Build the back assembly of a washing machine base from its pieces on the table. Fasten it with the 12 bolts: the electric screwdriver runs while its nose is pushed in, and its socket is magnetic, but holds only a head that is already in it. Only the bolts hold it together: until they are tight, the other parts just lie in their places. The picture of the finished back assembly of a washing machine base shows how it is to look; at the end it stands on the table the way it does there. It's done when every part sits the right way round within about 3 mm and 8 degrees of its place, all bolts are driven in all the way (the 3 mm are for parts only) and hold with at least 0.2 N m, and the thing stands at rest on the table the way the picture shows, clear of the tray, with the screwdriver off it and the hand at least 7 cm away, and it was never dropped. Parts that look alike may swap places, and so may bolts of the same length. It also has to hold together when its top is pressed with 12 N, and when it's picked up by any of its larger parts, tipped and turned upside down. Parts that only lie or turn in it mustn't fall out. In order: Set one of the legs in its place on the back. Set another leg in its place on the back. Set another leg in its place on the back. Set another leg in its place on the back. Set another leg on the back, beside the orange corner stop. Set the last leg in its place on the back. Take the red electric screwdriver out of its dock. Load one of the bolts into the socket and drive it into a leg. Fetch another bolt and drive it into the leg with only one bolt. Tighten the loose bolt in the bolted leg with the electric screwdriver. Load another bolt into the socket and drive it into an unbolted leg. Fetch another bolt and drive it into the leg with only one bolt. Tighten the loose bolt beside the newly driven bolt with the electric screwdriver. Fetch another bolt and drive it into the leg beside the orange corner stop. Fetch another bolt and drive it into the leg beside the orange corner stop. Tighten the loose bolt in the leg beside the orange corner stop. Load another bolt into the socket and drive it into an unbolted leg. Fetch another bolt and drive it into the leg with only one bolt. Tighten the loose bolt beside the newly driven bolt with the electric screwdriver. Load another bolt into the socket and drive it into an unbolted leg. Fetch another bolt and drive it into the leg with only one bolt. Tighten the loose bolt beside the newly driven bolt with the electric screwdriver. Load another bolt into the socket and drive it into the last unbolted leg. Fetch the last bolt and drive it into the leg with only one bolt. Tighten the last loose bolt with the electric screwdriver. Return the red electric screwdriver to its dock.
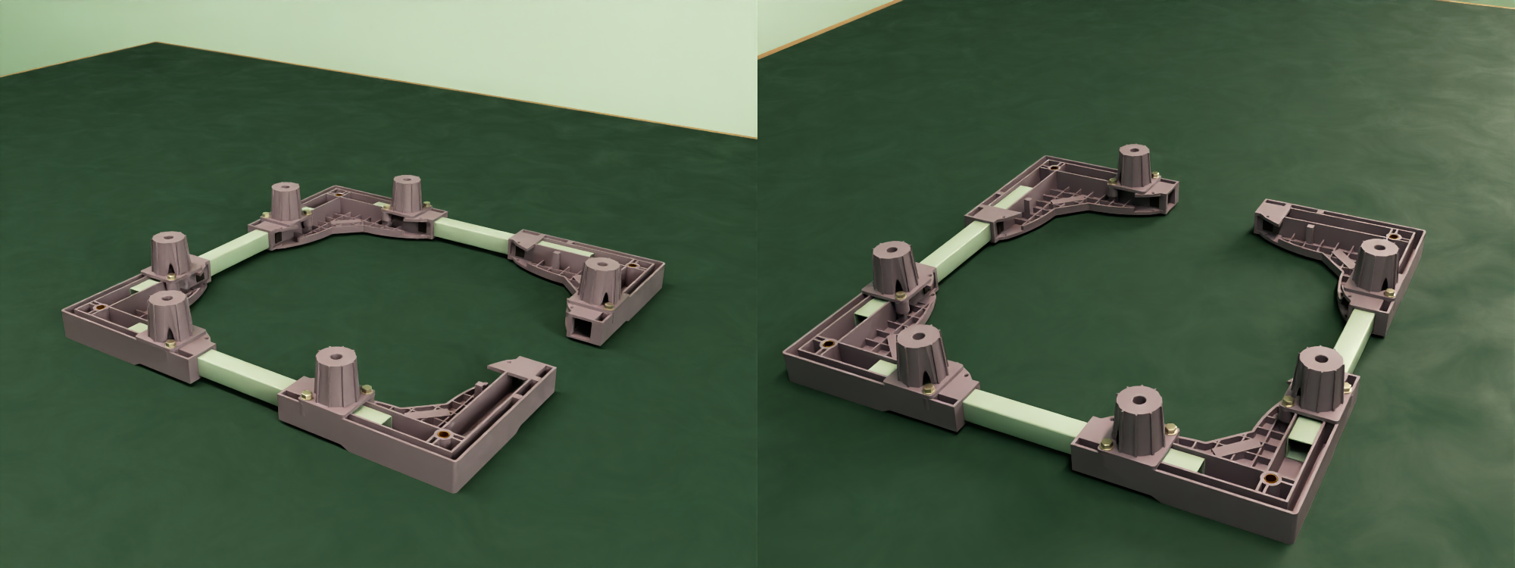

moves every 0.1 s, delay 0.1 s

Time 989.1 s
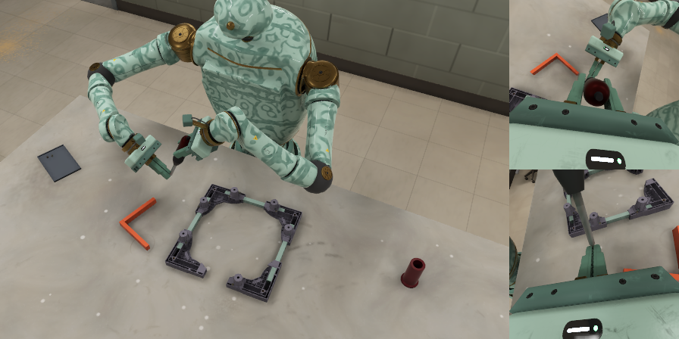C548 R435765482570559460453496412002e370735569 L448730475428566523520488597031e544739458

L499501502
L501497501
L501496500
L501497500
hold
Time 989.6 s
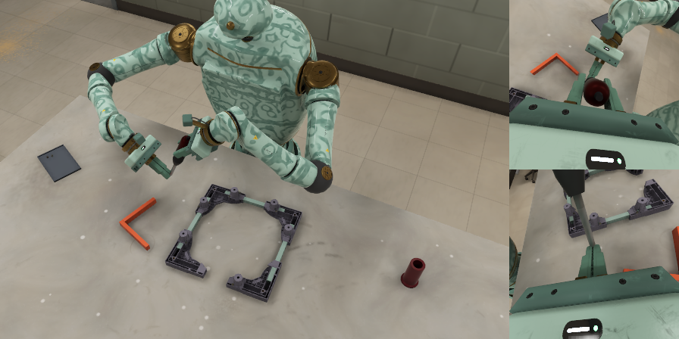C548 R436765481570559460453496412001e370735569 L448730475428566523520488597031e544738457

hold
hold
hold
hold
R500499501
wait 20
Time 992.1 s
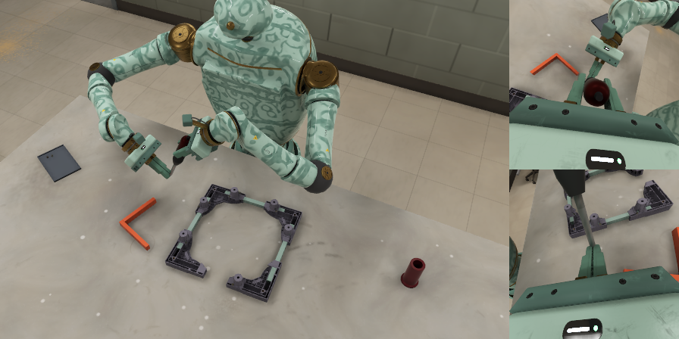C548 R436765481571558460453496412001e370735569 L448730475428566523520488597031e544738457

hold
hold
hold
hold
hold
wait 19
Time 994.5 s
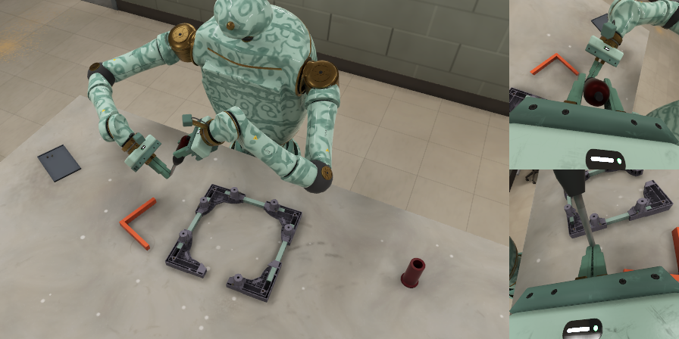C548 R436765481571558460453496412001e370735569 L448730475428566523520488597031e544738457

hold
hold
hold
hold
hold
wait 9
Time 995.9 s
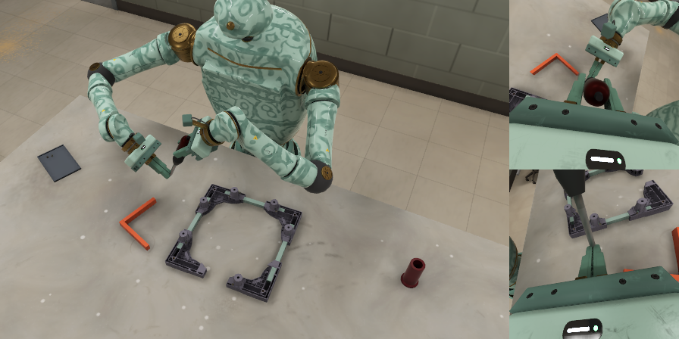C548 R436765481571558460453496412001e370735569 L448730475428566523520488597031e544738457

hold
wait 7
R501500501500500500514
hold
hold
R500499500
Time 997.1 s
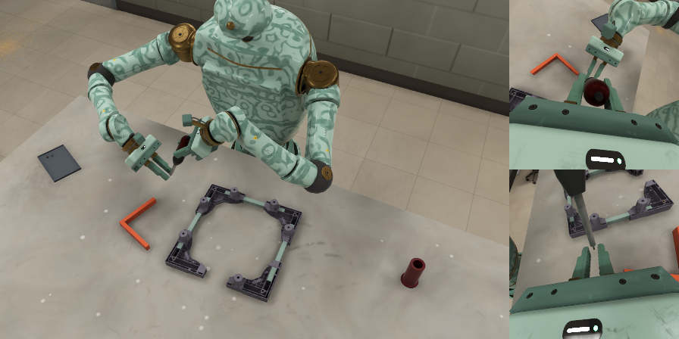C548 R436765481571558460453496412015e370735569 L448730475428566523520488597031e544738457

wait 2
L501498501
R499498502
R495497503 L503497499500499500500
R488496506501501501500 L505494495501498498500
R480496510503502502500 L509492490502495496500
R469497515506503504500 L515493480503489492500e511483494
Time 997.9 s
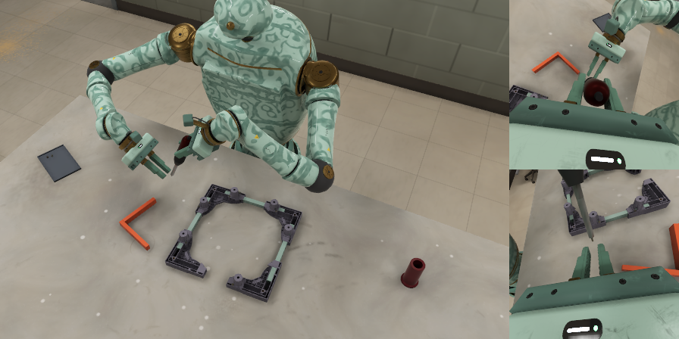C548 R431764484569560460452497412015e369733572 L450728472430568521516486598031e546735456

R459500518509504505500 L522496470505482489500
R452503521511506507500 L527499460507475485500
R447505522512507508500 L530502453507471483500
R446506523513508509500 L532503451506468483500
R446507523513509510500 L534504450505466484500
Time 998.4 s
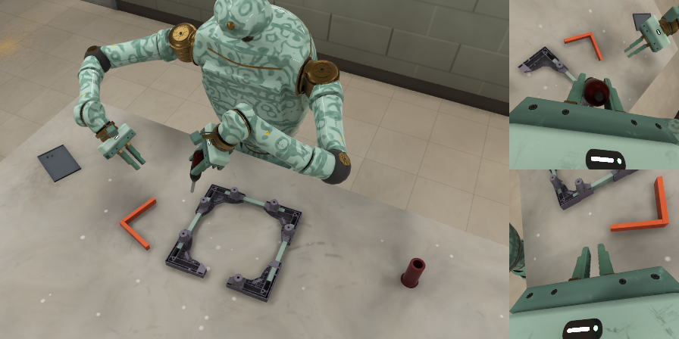C548 R406765494557575466442507419015e366725582 L464729452445583502468477592031e556720453

R446507522513509510500 L535505449504465485500
R446507522513509510497 L535505450502464487500e510479500
R446507522512509510500e499487508 L534503449500463489500
R446507523511510510497 L533502451498463491500
R446507523511510511500 L535501451496463492500
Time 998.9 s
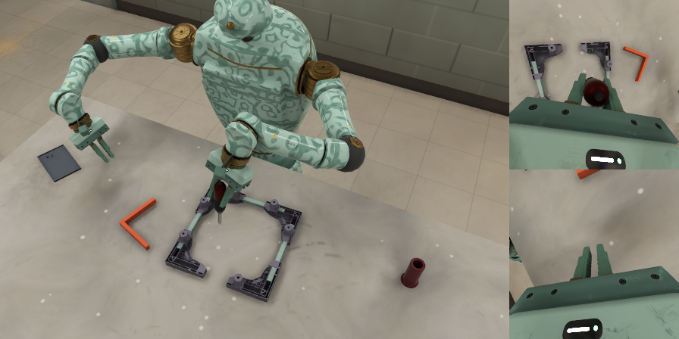C548 R378769505538589475428512432008e366719589 L481731426473593477415487551031e561708453

R445507522511510511500 L535502452495464493500
R443506521511511511500 L532504454494466494500
R443506521510511512500 L526507460493471496500
R443506522509511512500 L518511471494479497500
R443507523509511512500 L510515480495486498500
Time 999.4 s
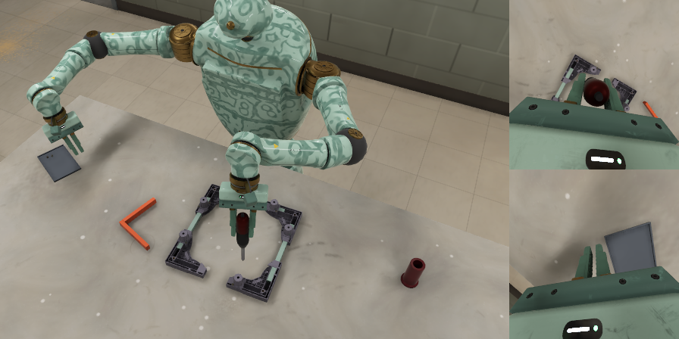C548 R349772516517598486415507449008e366717589 L496735404499592460400498499031e560705453

R446507523508511512500 L502517490497492499500
R451508520507510512500 L498516497
R459510517506508510500 L497510500
R470512512504506508500 L498505501
R482514507503504505500
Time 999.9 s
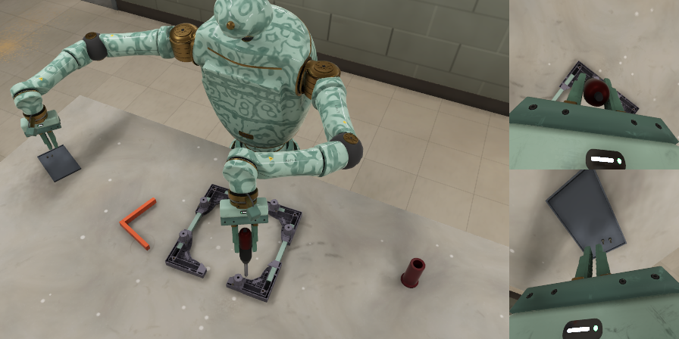C548 R326777525499600496407497464008e366717585 L496742401503591458400499491031e559708453

R491515504502502503500
R496512502
R499507501
hold
R500500500
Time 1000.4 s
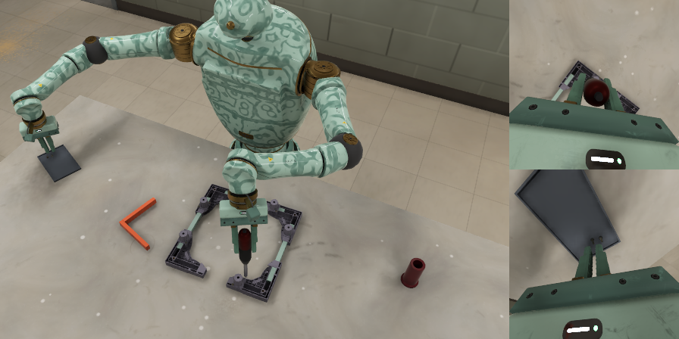C548 R323783526496600498406496465008e366719584 L496743401503591458400499492031e559708453

hold
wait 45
L500500500
L498501500
L497502501
L497502501
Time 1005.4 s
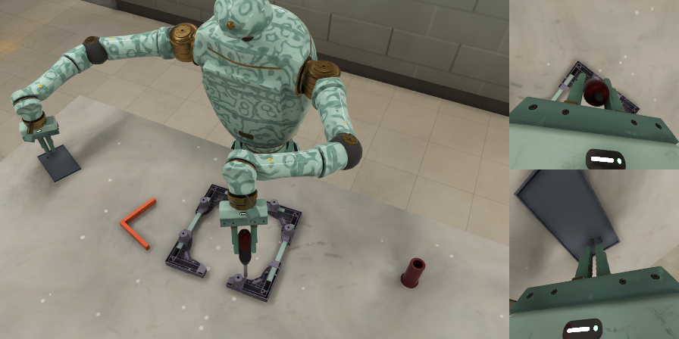C548 R323783526496600498406495465008e366719584 L495743401503591458400499492031e558709453

L499501501
L500501501
L501501501
L501501500
L501500499
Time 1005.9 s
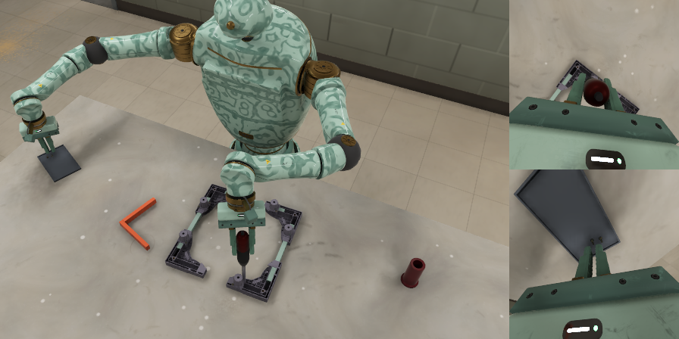C548 R323783526496600498406496465008e366719584 L494745401503591458400499492031e558710453

L501499499
L501499499
L501499499
L501499499
L501499499
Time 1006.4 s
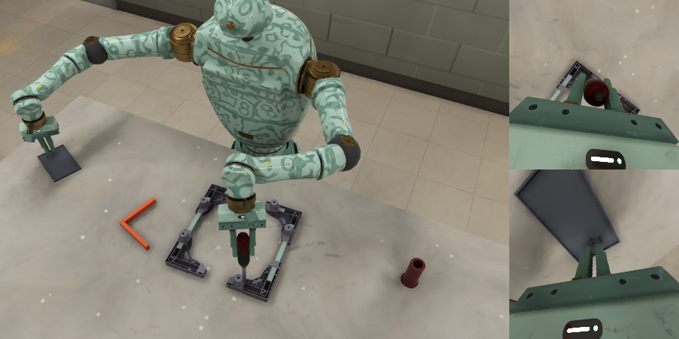C548 R323783526496600498406496465008e366719584 L495745400503591458400499492031e558710453

L500500500
L500501501
hold
L500498501
hold
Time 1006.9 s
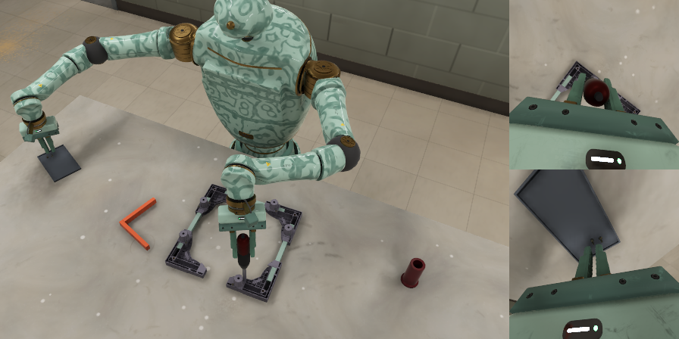C548 R323783526496600498406496465008e366719584 L495746400503591458400499492031e557710453

hold
hold
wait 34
L501498501
L501499502
L501500504
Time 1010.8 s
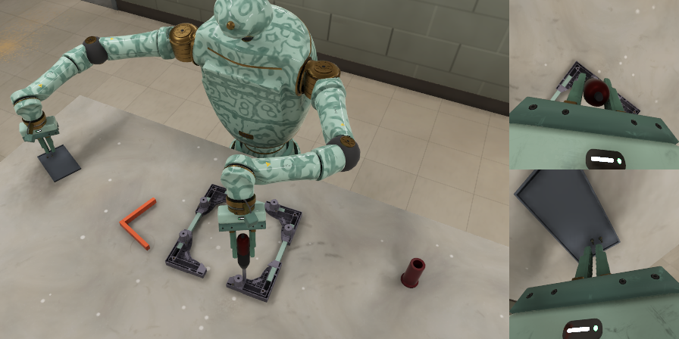C548 R323783526496600498406496465008e366719584 L495746400503591458400499492031e558710453

L499501502
L498501499
L500501499
L503501501
L502501502
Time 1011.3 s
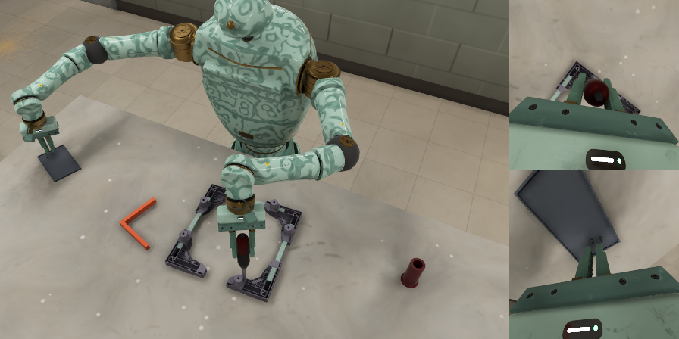C548 R323783526496600498406496465008e366719584 L494746400503591458400499492031e558710453

L499501502
L499501500
L501501498
L502501499
L501501501
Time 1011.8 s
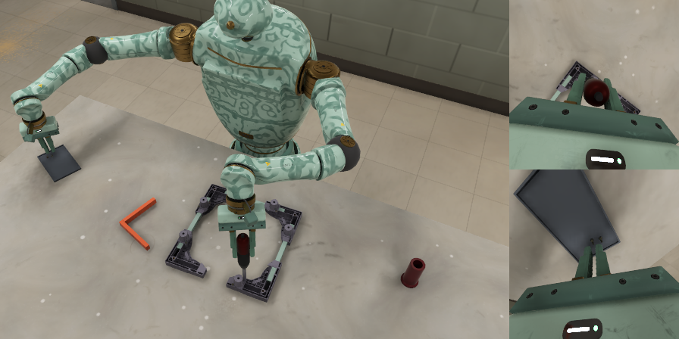C548 R323783526496600498406496465008e366719584 L495746400503591458400499492031e558710453

hold
hold
hold
hold
hold
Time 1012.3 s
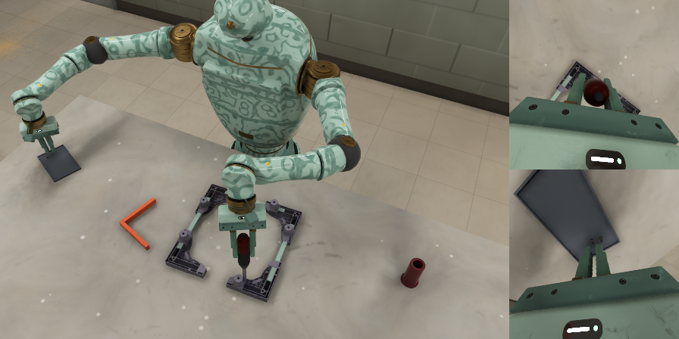C548 R323783526496600498406495465008e366719584 L495746400503590457400499492031e558710453

hold
hold
hold
hold
hold
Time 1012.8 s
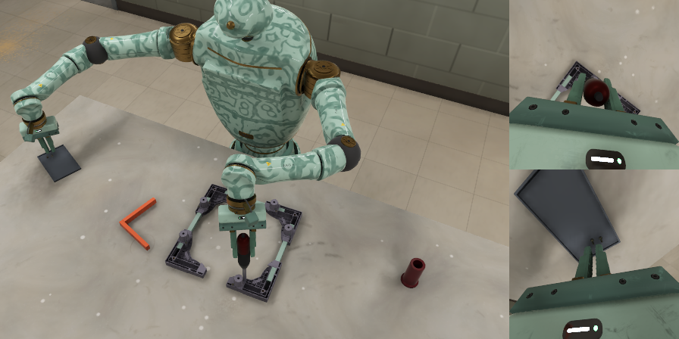C548 R323783526496600498406495465008e366719584 L495746400503590457400499492031e558710453

hold
hold
hold
hold
hold
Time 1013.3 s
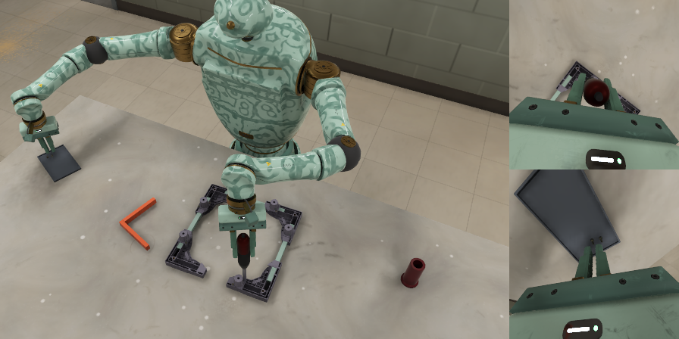C548 R323783526496600498406495465008e366719584 L495746400503590457400499492031e558710453

hold
hold
hold
hold
hold
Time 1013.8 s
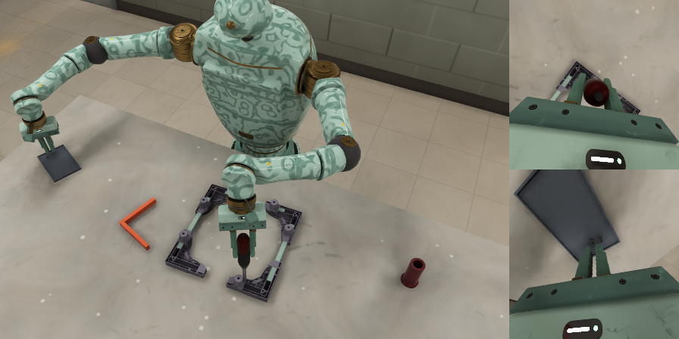C548 R323783526496600498406495465008e366719584 L495746400503590457400499492031e558710453

hold
hold
hold
hold
hold
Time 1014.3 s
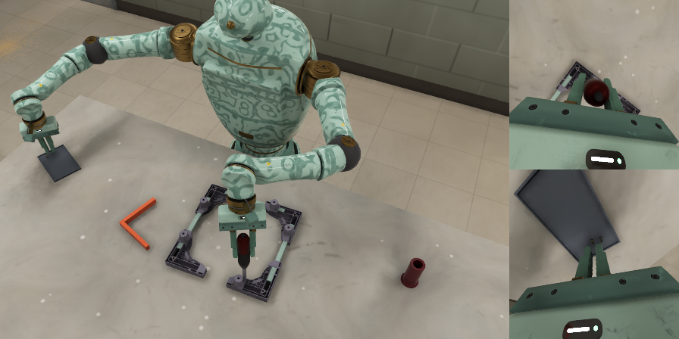C548 R323783526496600498406495465008e366719584 L495746400503590457400499492031e558710453

hold
hold
hold
hold
hold
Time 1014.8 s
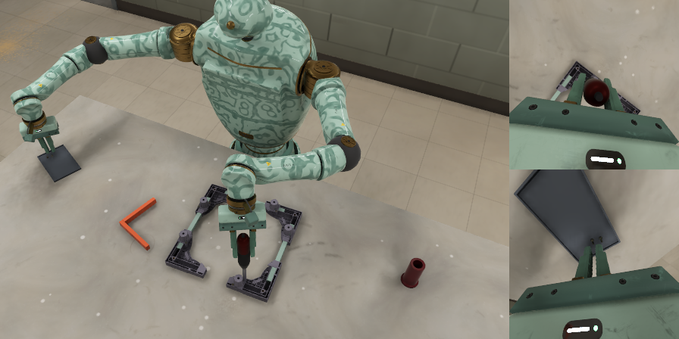C548 R323783526496600498406495465008e366719584 L495746400503590457400499492031e558710453

hold
hold
hold
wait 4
L500501501
L499501502
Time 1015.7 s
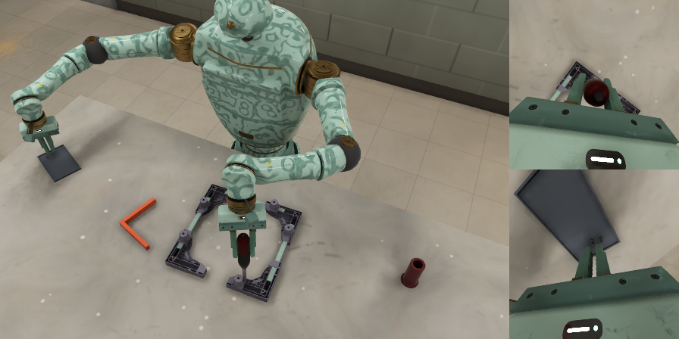C548 R323783526496600498406495465008e366719584 L495746400503590457400499492031e558710453

hold
L501501499
L502501498
L502501501
L500501503
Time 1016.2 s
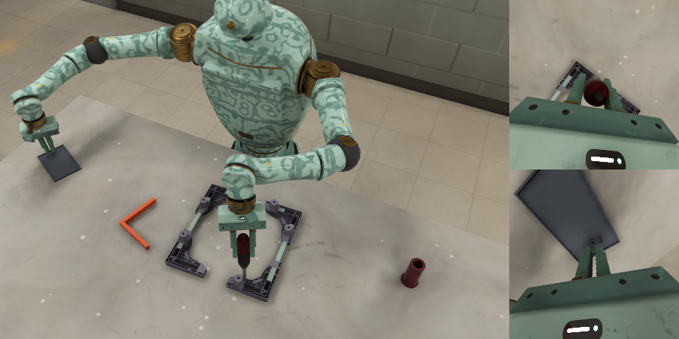C548 R323783526496600498406495465008e366719584 L495746400502591458400499492031e558710453

L499500501
L499500499
L501501499
L503501501
L502500501
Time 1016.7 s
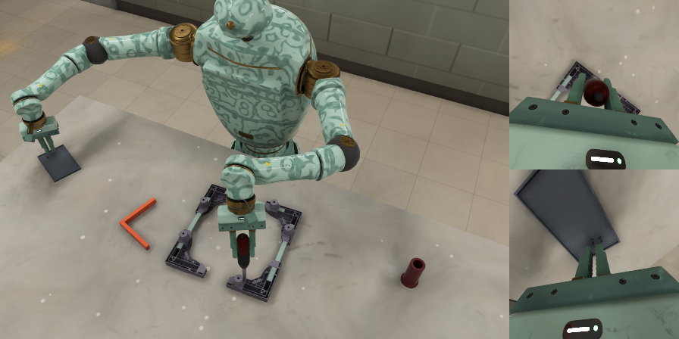C548 R323783526496600498406495465008e366719584 L495746400503591458400499492031e558710453

L500500500
hold
hold
L500500501
hold
hold
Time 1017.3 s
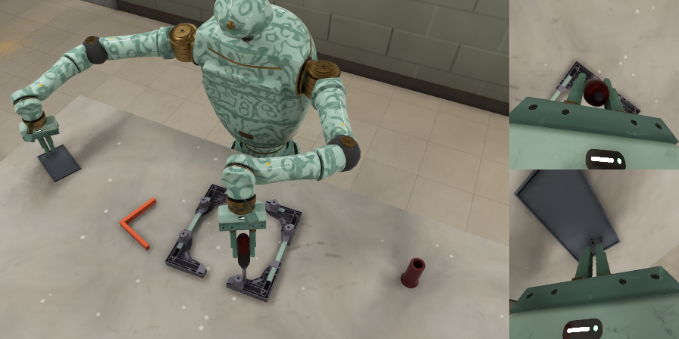C548 R323783526496600498406495465008e366719584 L495746400503590457400499492031e558710453

hold
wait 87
R500501500500499500500 L500501500
R501502500500497500500 L500502500
R501505499500496500500 L500503500
R500506498500496500500 L500504500
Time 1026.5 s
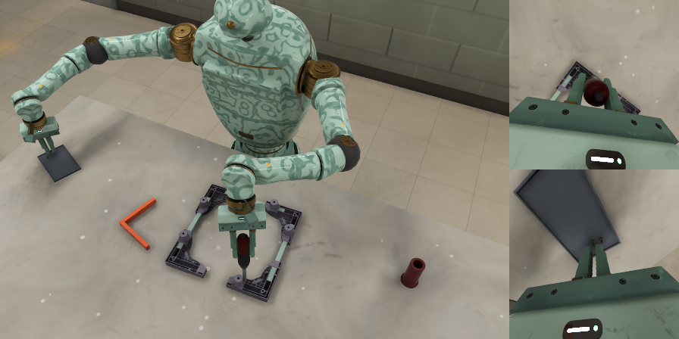C548 R323784526496600498408496462008e366719583 L495746400503590458400499492031e557710453

R500506499 L500504500
R501505500500499500500 L501504500
R500503501
R500502500
hold
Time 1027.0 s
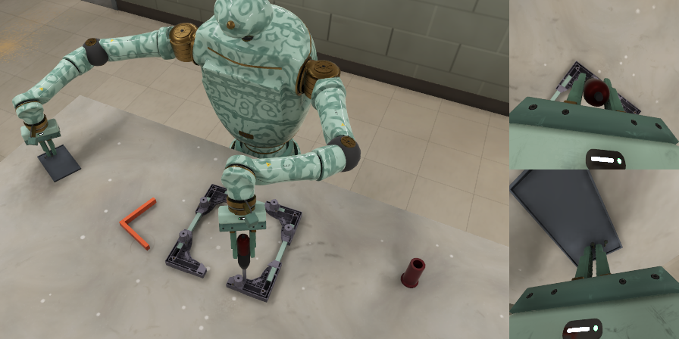C548 R323786526496600498409496460008e366720583 L495747400503590457400499492031e558711453

hold
R500500500500500500492
hold
hold
hold
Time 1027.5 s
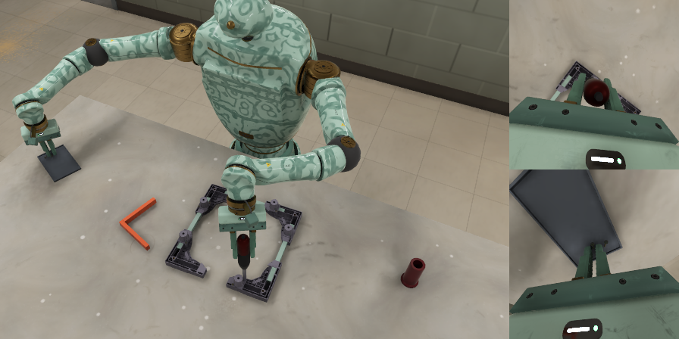C548 R323786526496600498409496460008e366720583 L495747400503590457400499492031e558711453

hold
hold
hold
hold
L500503500
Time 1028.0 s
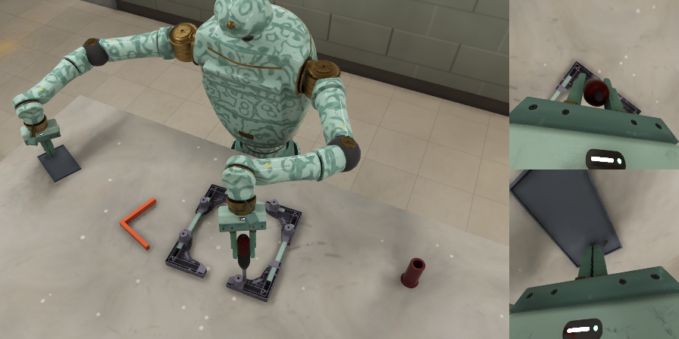C548 R323786526496600498409496460002e366720583 L495747400503590457400499492031e558711453

hold
hold
R500499500
hold
R500495500
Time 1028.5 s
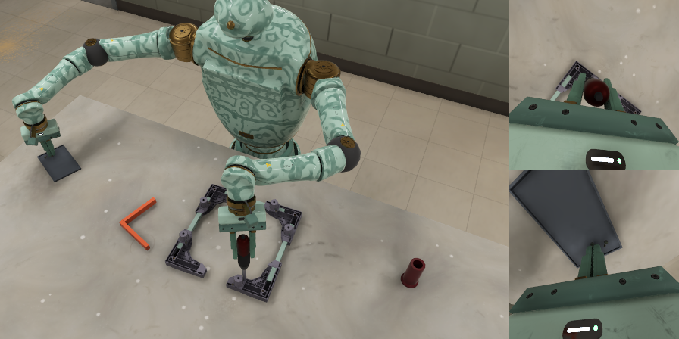C548 R323786526496600498409496460002e366720583 L495747400503590457400499492031e558711453

R501489500
R501483500
R501480499
R500481499 L500503500
R500486500
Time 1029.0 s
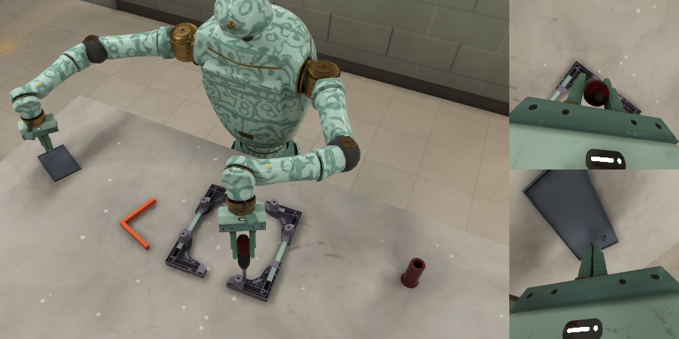C548 R323778525496600498409495460002e366717584 L495747400503590457400499492031e558711453

R500492500
R500497500
hold
hold
L501503500
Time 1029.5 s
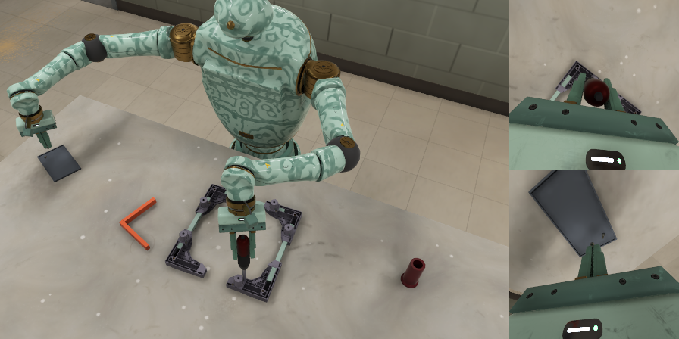C548 R323776525496600498409496460002e365717584 L495747400503590457400499491031e557711453

hold
hold
hold
hold
hold
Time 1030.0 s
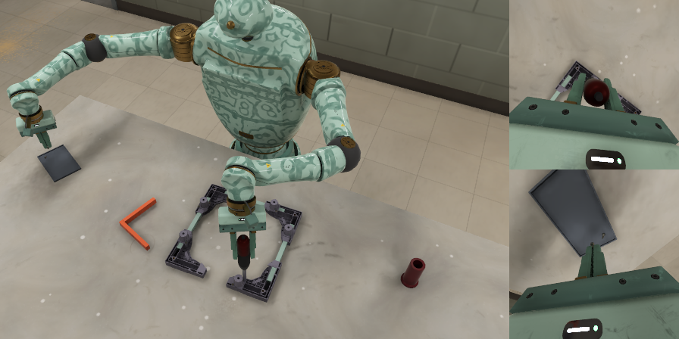C548 R323776525496600498409496460002e365717584 L495748400503590457400499492031e558711453

hold
L501503500
hold
hold
hold
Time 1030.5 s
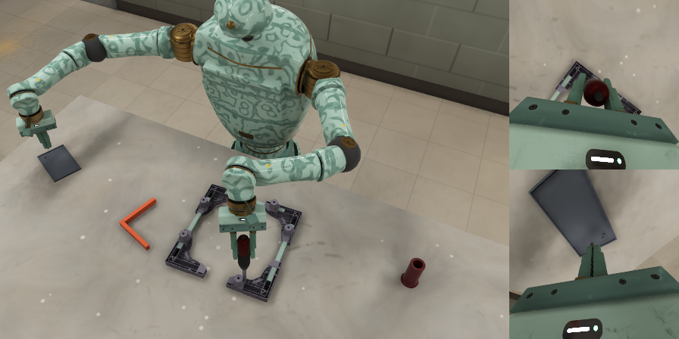C548 R323776525496600498409496460002e365717584 L495748400503590457400499492031e558711453

hold
hold
hold
L500501500
L500498500
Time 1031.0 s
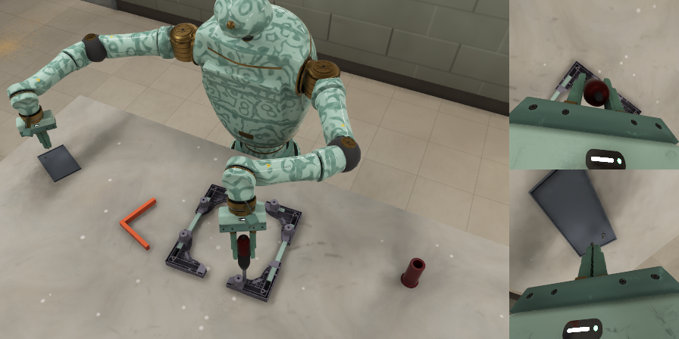C548 R323776525496600498409496460002e365717584 L495747400503590457400499492031e558711453

L501498500
L501499500
hold
hold
hold
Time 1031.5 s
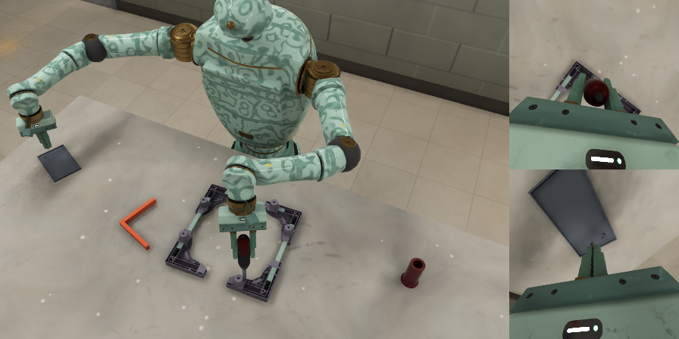C548 R323776525496600498409496460002e365717584 L495747400503591458400499492031e558711453

hold
hold
hold
hold
hold
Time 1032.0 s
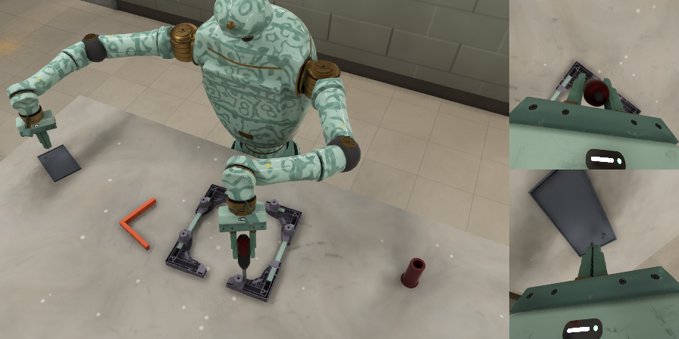C548 R323776525496600498409496460002e366717584 L495747400503591458400499492031e558711453

hold
hold
hold
hold
hold
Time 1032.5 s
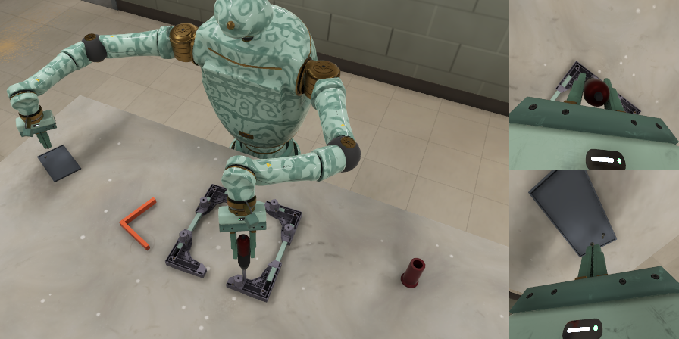C548 R323776525496600498409496460002e365717584 L495747400503591458400499492031e558711453

hold
hold
hold
hold
hold
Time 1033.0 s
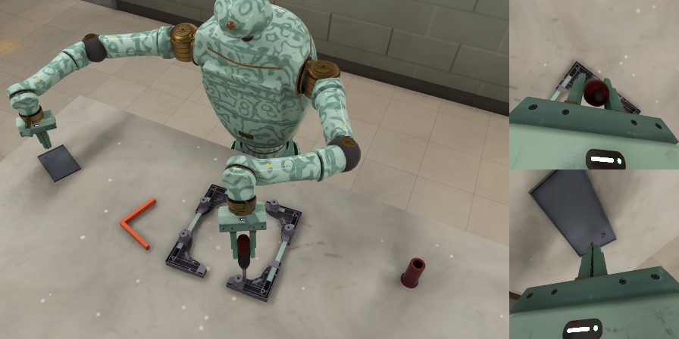C548 R323776525496600498409496460002e365717584 L495747400502591458400499492031e558711453

hold
hold
hold
hold
hold
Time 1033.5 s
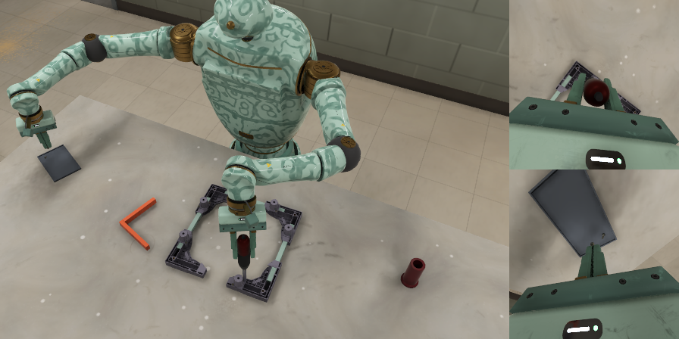C548 R323776525496600498409496460002e365717584 L495747400502591458400499492031e558711453

hold
hold
hold
hold
hold
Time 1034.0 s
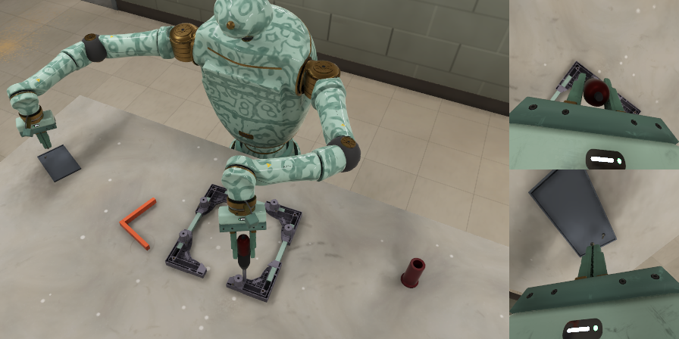C548 R323776525496600498409496460002e365717584 L495747400502591458400499492031e558711453

hold
hold
hold
hold
hold
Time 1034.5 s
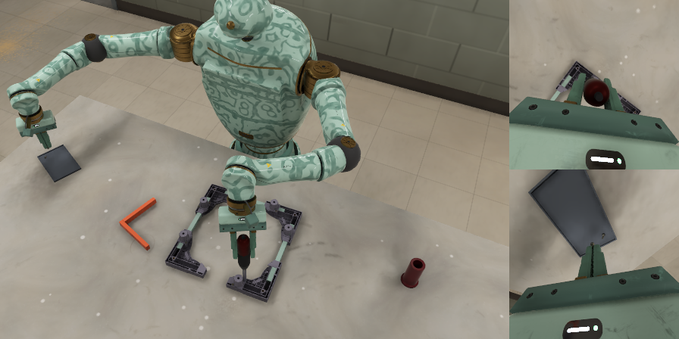C548 R323776525496600498409496460002e365717584 L495747400502591458400499492031e558711453

hold
hold
hold
L502500500501500501500
L504500499501500502500
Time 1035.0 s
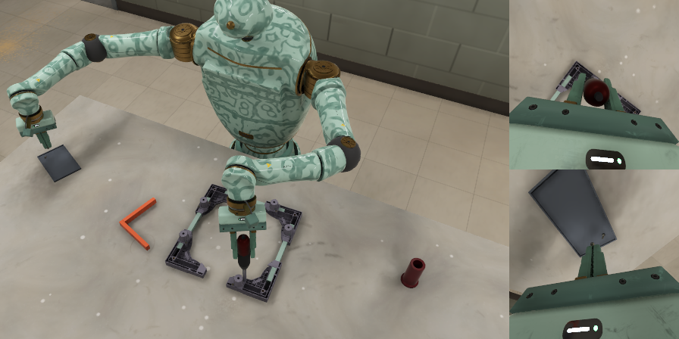C548 R323776525496600498409496460002e365717584 L495747400502591458400498492031e558711453

L508501498503500505500
L511502496504500508500
L514503494506500510500
L516504493507500511500
L517505492507500512500
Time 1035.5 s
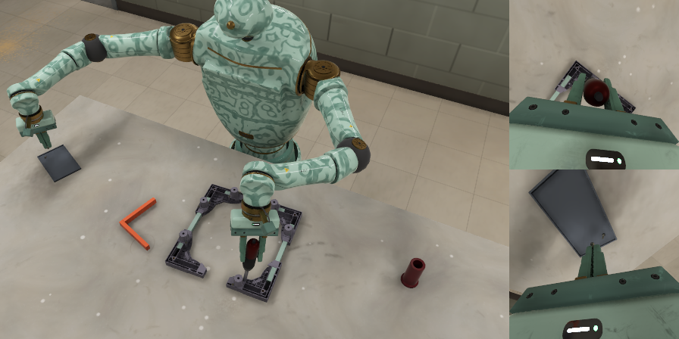C548 R323776525496600498409496460002e366717584 L500748397487593465402483491031e567714454

L519506492507500513500
L518507492507500513500
L516507493507500512500
L512504495505500509500
L509501496504500507500
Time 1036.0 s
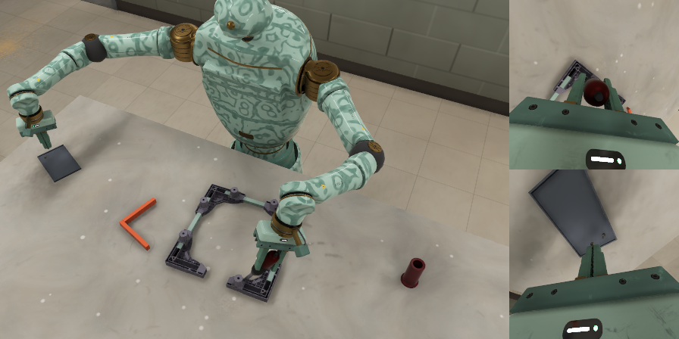C548 R323776525496600498409496460002e365717584 L508750393465591476409461488031e576718457

L506494498503500504500
L502486499501500501500
L494479500498500497500
L485476502496500493500
L475477503493500488500
